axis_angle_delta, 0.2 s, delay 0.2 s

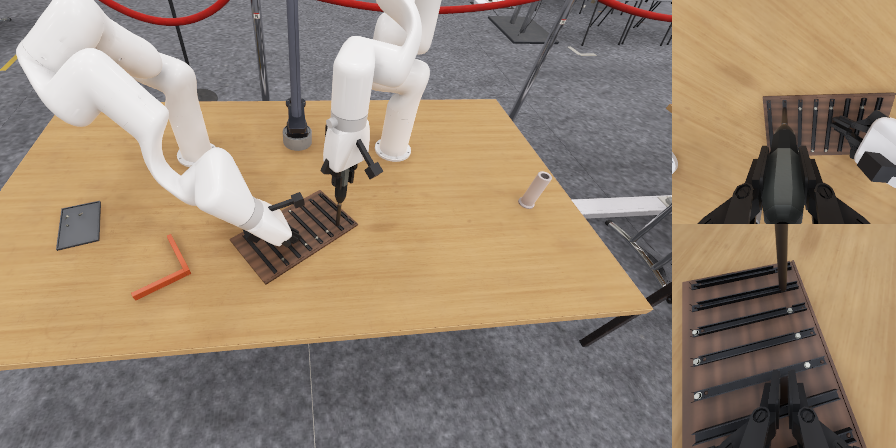R 441 -34 796, -19 57 -80, 94 33 1, 8. L 393 99 953, 0 0 -100, 54 -84 0, 30. Camera 1005 -18 1514, -63 11 -77, 11 99 6

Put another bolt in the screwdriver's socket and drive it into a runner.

right position: -0.2 -0.2 -0.5; rotation: -0.70 0.68 -0.23 0.3; gripper: 0.9
left position: 0.3 -0.4 2.4; rotation: 0.44 0.43 -0.79 1.3; gripper: 0.0
